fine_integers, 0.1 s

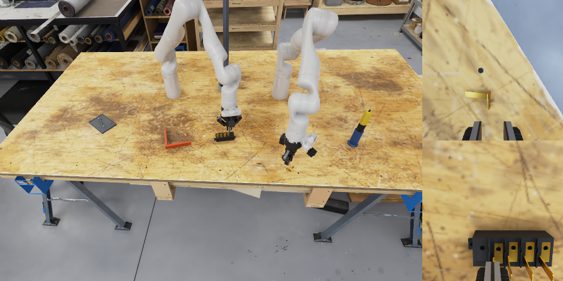R 427 35 74, -2 0 -100, 19 -98 0, 0. L 631 304 82, 0 0 -100, 83 -55 0, 22. Camera 1360 70 965, -68 -10 -73, -8 99 -5
42673,3524,7384,31269,2929,-289,0,63093,30399,8180,-27675,-14836,-23,2200

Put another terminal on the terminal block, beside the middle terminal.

42674,3526,7884,31263,2932,-296,0,63097,30390,8181,-27674,-14833,-23,2200
